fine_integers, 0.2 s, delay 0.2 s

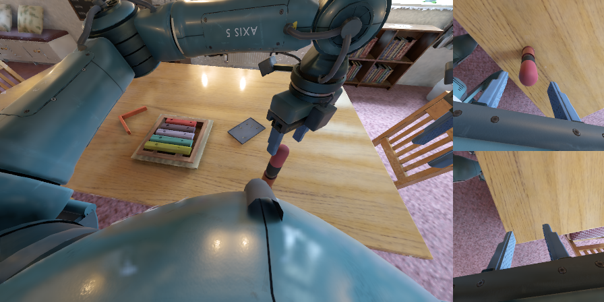R 344 -340 260, 0 0 -100, 100 -1 0, 46. L 337 -76 236, 0 -1 -100, 64 -77 0, 66. Base. Camera 102 13 488, 59 11 -80, 18 -98 0
34431,-34041,26012,22300,22097,-68,4576,33736,-7645,23639,29466,10739,-25,6577,0,0,0

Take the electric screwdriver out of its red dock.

34457,-34029,26013,22320,22098,-33,4576,33707,-7726,18481,29456,10738,-35,6577,-11,-13,0
